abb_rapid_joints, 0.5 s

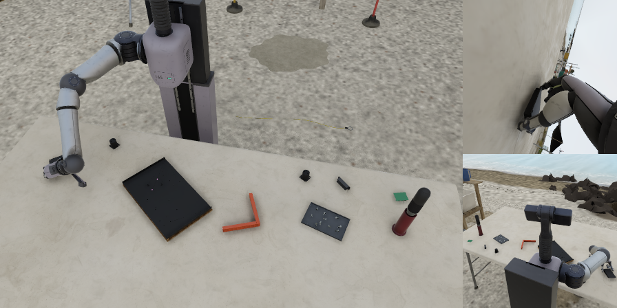R joints 90 28 49 59 70 93 -104, 525 -340 12, -59 -39 -70, 56 -83 -1, 51, tips 13 -4 104, 13 83 105, 5 37 62, -9 34 55. Torso joints 704. Base. Camera 1229 541 1125, -64 -15 -76, -22 98 -1
MoveAbsJ [90.3,27.9,49.4,59.1,69.7,93.2,-103.7], vmax, fine, tool0;
g_MoveTo 51.1;
Set_thumb [12.5,-4.1,104.4];
Set_index [12.9,82.7,105.0];
Set_middle [5.2,36.6,62.2];
Set_ring [-8.7,33.9,55.1];
Set_torso [704.4];
Set_base [0.0,0.0,0.0];

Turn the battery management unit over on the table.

MoveAbsJ [90.1,27.9,49.4,59.1,69.6,93.1,-103.6], vmax, fine, tool0;
g_MoveTo 42.0;
Set_thumb [12.5,1.9,104.4];
Set_index [12.9,76.7,105.0];
Set_ring [-8.7,33.9,55.2];
Set_base [-0.1,0.2,0.0];
